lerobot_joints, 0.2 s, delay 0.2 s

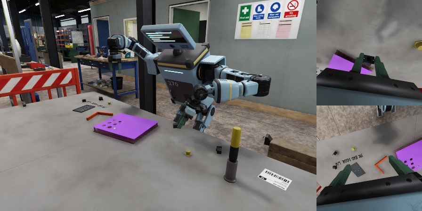R joints 21 120 26 113 122 -90 33, 404 -389 302, 0 0 -100, 0 100 0, 110. L joints 105 79 -83 126 86 -57 0, 453 296 88, 28 -37 -89, 72 69 -5, 32. Torso joints 353. Base. Camera 1207 896 523, -66 -67 -32, -71 70 0
{"right_j1.pos": 20.8, "right_j2.pos": 120.1, "right_j3.pos": 25.5, "right_j4.pos": 113.2, "right_j5.pos": 122.4, "right_j6.pos": -89.9, "right_j7.pos": 32.7, "right_grip.pos": 100, "left_j1.pos": 105.4, "left_j2.pos": 79.3, "left_j3.pos": -83.1, "left_j4.pos": 125.8, "left_j5.pos": 85.6, "left_j6.pos": -57.3, "left_j7.pos": 0.1, "left_grip.pos": 29, "t1.pos": 353.0, "forward.pos": 0.0, "left.pos": 0.0, "turn_left.pos": 0.0}

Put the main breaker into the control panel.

{"right_j1.pos": 21.2, "right_j2.pos": 120.1, "right_j3.pos": 25.6, "right_j4.pos": 113.1, "right_j5.pos": 122.6, "right_j6.pos": -90.2, "right_j7.pos": 32.7, "right_grip.pos": 100, "left_j1.pos": 109.3, "left_j2.pos": 64.8, "left_j3.pos": -82.7, "left_j4.pos": 116.6, "left_j5.pos": 91.8, "left_j6.pos": -63.3, "left_j7.pos": 27.0, "left_grip.pos": 0, "t1.pos": 350.9, "forward.pos": 0.0, "left.pos": 0.2, "turn_left.pos": 0.0}
